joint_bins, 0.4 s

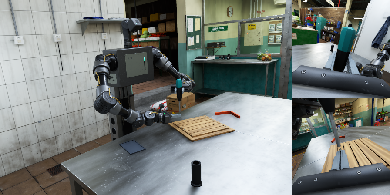R joints 57 34 -113 98 31 2 -122, 515 -8 96, 42 90 -10, 91 -42 0, 2. L joints 35 32 -59 121 -3 -22 -132, 524 -6 258, 57 -82 0, -82 -57 0, 32. Torso joints 731. Base. Camera 1369 -1083 588, -71 66 -25, 69 72 -7

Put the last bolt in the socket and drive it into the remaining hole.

128 128 128 128 128 128 128 8 128 127 128 127 128 129 127 1 128 128 128 128
